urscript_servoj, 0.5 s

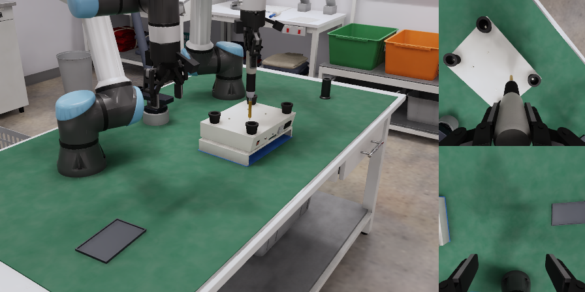R joints -20 -25 118 94 90 -20, 404 -399 291, 0 0 -100, 0 -100 0, 85. L joints 37 10 84 94 91 82, 433 -28 319, 1 0 -100, 71 -70 1, 34. Camera 1165 -1284 704, -51 75 -43, 83 56 1
servoj([-0.3452, -0.4310, 2.0508, 1.6337, 1.5742, -0.3476]) # right
rq_move(1) # right
servoj([0.6492, 0.1730, 1.4594, 1.6461, 1.5801, 1.4387]) # left
rq_move(152) # left

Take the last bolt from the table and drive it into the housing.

servoj([-0.3454, -0.4306, 2.0509, 1.6345, 1.5734, -0.3469]) # right
servoj([0.6593, 0.1759, 1.4792, 1.6689, 1.5802, 1.4491]) # left
rq_move(181) # left
